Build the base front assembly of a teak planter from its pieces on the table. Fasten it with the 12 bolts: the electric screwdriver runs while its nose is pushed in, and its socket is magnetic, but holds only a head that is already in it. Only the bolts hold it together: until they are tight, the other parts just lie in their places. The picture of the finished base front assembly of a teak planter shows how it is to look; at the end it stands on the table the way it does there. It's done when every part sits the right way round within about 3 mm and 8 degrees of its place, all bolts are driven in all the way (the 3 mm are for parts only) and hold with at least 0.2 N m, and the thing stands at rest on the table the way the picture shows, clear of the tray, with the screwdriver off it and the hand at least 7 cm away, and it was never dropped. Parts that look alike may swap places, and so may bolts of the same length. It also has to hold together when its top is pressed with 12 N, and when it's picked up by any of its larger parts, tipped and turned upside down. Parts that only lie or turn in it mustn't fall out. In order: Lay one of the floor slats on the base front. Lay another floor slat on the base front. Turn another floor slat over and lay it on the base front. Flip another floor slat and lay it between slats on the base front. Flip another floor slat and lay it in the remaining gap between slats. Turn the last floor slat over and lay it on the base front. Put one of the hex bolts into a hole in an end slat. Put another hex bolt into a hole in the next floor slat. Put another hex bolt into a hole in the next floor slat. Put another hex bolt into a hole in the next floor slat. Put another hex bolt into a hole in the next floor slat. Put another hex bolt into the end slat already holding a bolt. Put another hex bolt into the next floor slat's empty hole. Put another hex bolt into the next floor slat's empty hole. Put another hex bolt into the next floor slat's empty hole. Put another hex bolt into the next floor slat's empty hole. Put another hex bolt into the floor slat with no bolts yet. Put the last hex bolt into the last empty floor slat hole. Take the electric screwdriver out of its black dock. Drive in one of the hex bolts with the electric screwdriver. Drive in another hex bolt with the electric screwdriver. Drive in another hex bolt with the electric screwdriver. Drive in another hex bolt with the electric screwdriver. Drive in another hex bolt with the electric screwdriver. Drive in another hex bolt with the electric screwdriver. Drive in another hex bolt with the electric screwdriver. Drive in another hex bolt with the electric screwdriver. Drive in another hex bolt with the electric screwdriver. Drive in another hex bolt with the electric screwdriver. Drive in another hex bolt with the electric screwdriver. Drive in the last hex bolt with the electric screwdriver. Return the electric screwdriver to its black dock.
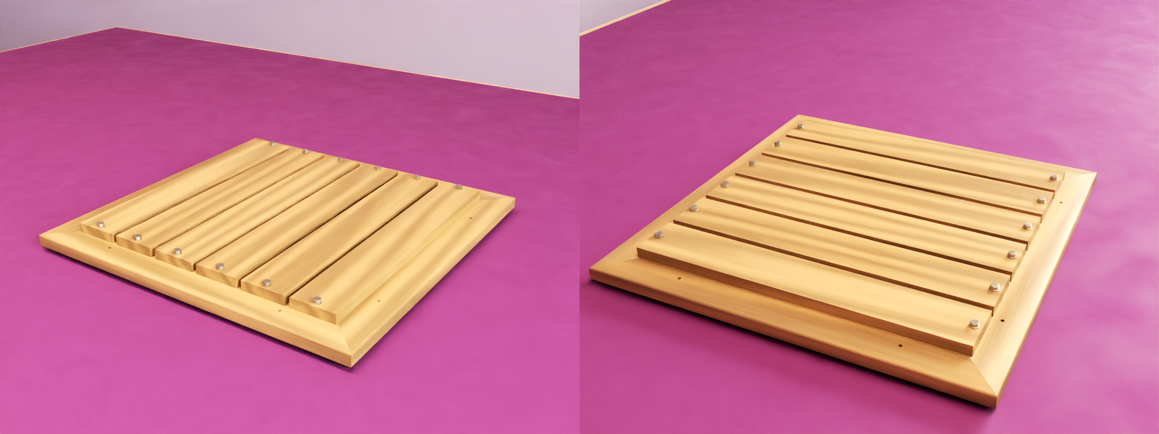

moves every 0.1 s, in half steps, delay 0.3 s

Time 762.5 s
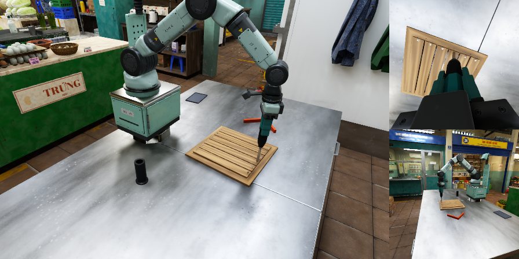C531 R570616440500600500489500401032e509509462

R500510500
hold
hold
R497510500
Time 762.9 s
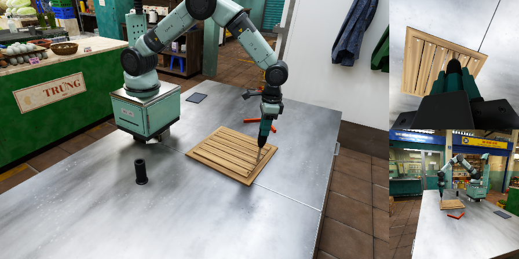C531 R570617440500600500489500401032e509509462

hold
hold
R499512502
hold
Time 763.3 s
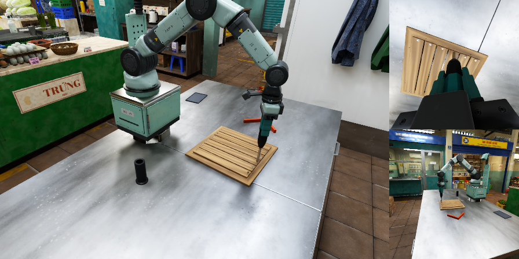C531 R570617440500600500489500401032e509509462

hold
R497510500
hold
hold
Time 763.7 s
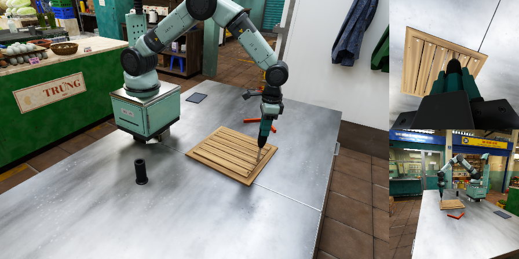C531 R570617440500600500489500401032e509509462

hold
R500510500
R500512500
hold
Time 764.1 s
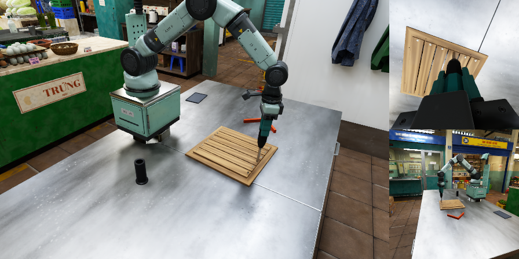C531 R570617440500600500489500401032e509509462

R497510500
hold
hold
hold
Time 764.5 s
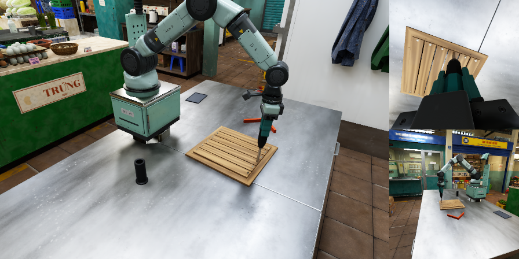C531 R570617440500600500489500401032e509509462

R499510502
hold
hold
R498512499
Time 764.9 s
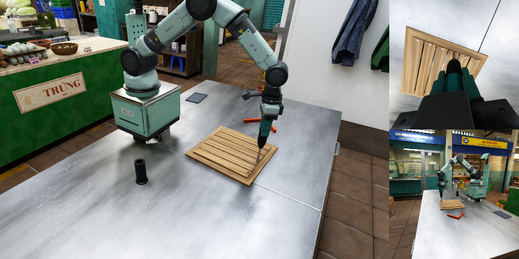C531 R570617440500600500489500401032e509509462

hold
R497510500
hold
hold
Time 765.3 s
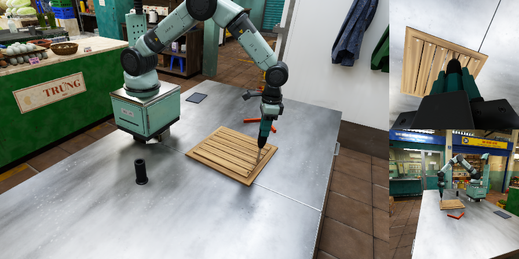C531 R570617440500600500489500401032e509509462

hold
R500510500
hold
R499512502
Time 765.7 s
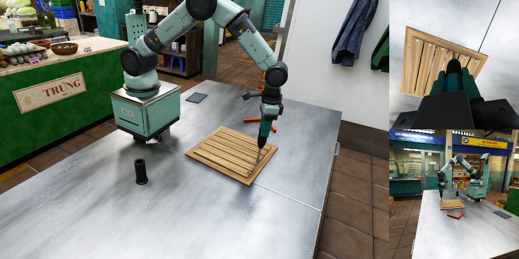C531 R570618440500600500489500401032e509509462

R497510500
hold
hold
hold
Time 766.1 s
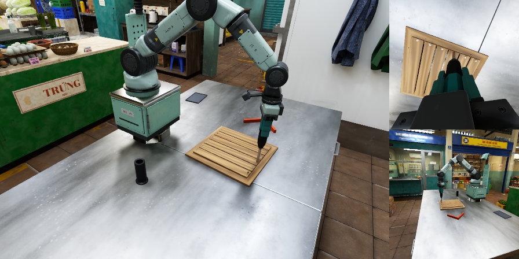C531 R570618440500600500489500401032e509509462

R499510502
hold
hold
R498512499
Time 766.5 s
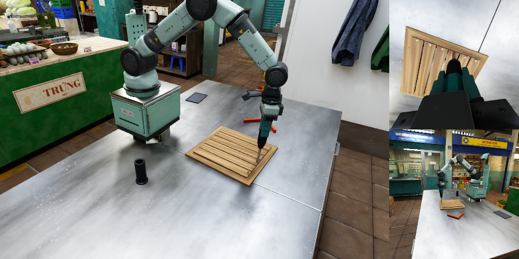C531 R570618440500600500489500401032e509509462

hold
R499510502
R499510502
hold
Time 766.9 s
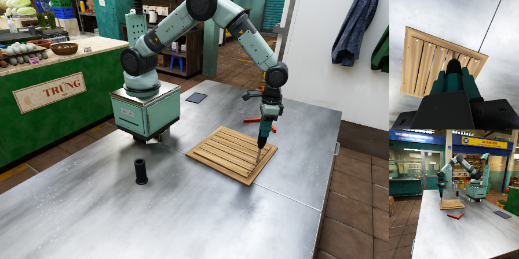C531 R570618440500600500489500401032e509509462

hold
hold
hold
hold
